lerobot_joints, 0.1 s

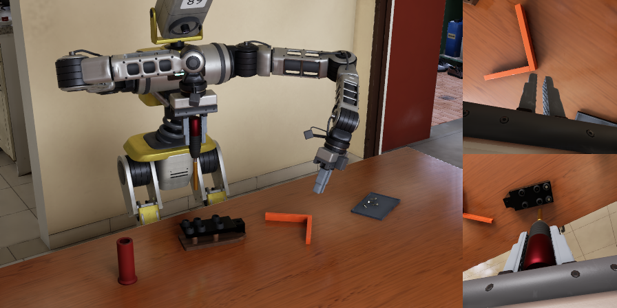R joints 110 31 -92 103 -71 95 78, 406 -93 289, 0 0 -100, -11 -99 0, 32. L joints 88 61 -103 95 -73 66 -123, 445 263 94, -3 -34 -94, -50 82 -28, 11. Torso joints 383. Base. Camera 1903 -668 916, -84 38 -39, 41 91 0
{"right_j1.pos": 110.3, "right_j2.pos": 31.3, "right_j3.pos": -91.8, "right_j4.pos": 102.5, "right_j5.pos": -71.1, "right_j6.pos": 94.6, "right_j7.pos": 77.9, "right_grip.pos": 29, "left_j1.pos": 87.5, "left_j2.pos": 61.1, "left_j3.pos": -103.0, "left_j4.pos": 94.6, "left_j5.pos": -72.9, "left_j6.pos": 66.5, "left_j7.pos": -122.9, "left_grip.pos": 10, "t1.pos": 382.9, "forward.pos": 0.0, "left.pos": 0.0, "turn_left.pos": 0.0}

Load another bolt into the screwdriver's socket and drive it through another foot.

{"right_j1.pos": 110.5, "right_j2.pos": 31.3, "right_j3.pos": -91.6, "right_j4.pos": 102.3, "right_j5.pos": -70.8, "right_j6.pos": 94.9, "right_j7.pos": 77.8, "right_grip.pos": 20, "left_j1.pos": 89.8, "left_j2.pos": 62.7, "left_j3.pos": -105.8, "left_j4.pos": 91.6, "left_j5.pos": -76.9, "left_j6.pos": 69.4, "left_j7.pos": -134.1, "left_grip.pos": 10, "t1.pos": 381.3, "forward.pos": 0.0, "left.pos": 0.0, "turn_left.pos": 0.0}
